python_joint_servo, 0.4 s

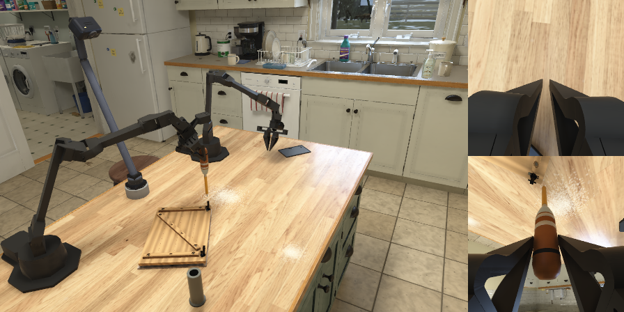R joints 61 27 54 -3 69 5, 351 41 241, 28 42 -86, -83 55 0, 31. L joints -20 7 112 25 70 62, 400 507 88, 3 -41 -91, -100 -5 -1, 9. Camera 1051 -849 784, -48 76 -44, 86 51 -5
right.servo_j([1.069, 0.469, 0.941, -0.049, 1.204, 0.088])
right.gripper.move(0.031)
left.servo_j([-0.347, 0.117, 1.962, 0.439, 1.223, 1.089])
left.gripper.move(0.009)

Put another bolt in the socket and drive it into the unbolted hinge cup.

right.servo_j([1.042, 0.437, 1.063, -0.015, 1.117, 0.035])
right.gripper.move(0.027)
left.servo_j([-0.476, 0.202, 1.833, 0.325, 1.180, 1.149])
